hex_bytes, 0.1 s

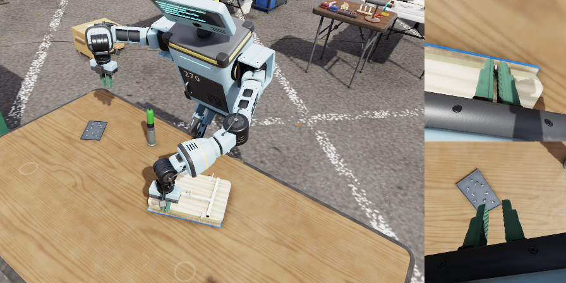R -436 835 1338, 0 100 1, 94 0 -35, 20. L -108 1039 794, -1 100 0, -97 -1 22, 7. Base. Camera 1094, 5 65 76, 100 -7 0

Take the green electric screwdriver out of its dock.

800800800800800800D0A7F78177BA800800800EC1800800800
